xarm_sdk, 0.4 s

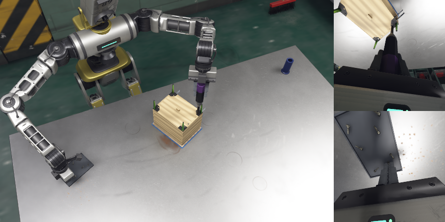R 442 -425 775, 0 0 -100, 98 21 0, 2. L 531 221 1073, 25 -19 -95, 62 78 1, 34. Base. Camera 1176 -326 2148, -49 29 -82, 52 85 -1
right.set_servo_cartesian([442.2, -424.9, 775.0, -179.7, 0.1, 102.4])
right.set_gripper_position(13)
left.set_servo_cartesian([531.0, 221.3, 1072.8, 179.6, 18.1, 141.6])
left.set_gripper_position(260)
base.move(0.0, 0.0, 0.0)

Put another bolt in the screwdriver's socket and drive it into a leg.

right.set_servo_cartesian([442.3, -422.9, 790.1, -179.6, -0.6, 102.4])
right.set_gripper_position(0)
left.set_servo_cartesian([531.6, 222.0, 1068.6, 179.6, 17.8, 141.6])
left.set_gripper_position(183)
base.move(-0.1, 0.0, 0.0)
